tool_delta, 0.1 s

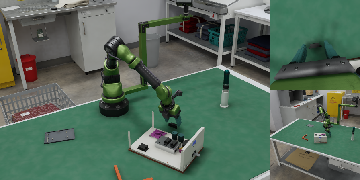R 159 868 1319, 23 92 31, 80 0 -60, 60. Camera 905, -2 46 89, 100 4 0

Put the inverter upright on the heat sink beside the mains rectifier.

R503500500500484500500
